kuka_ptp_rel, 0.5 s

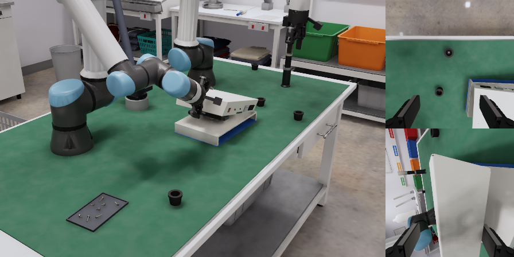R joints -1 3 135 120 31 -15, 411 -86 151, -14 86 -49, -3 -50 -86, 85. L joints 1 6 92 98 90 1, 587 272 291, 0 -1 -100, 0 -100 1, 85. Camera 1165 -1284 704, -51 75 -43, 83 56 1

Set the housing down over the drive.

R: PTP_REL {A1 -1.31, A2 6.19, A3 2.68, A4 6.86, A5 0.43, A6 -2.36}
R: GRIP(85.4)
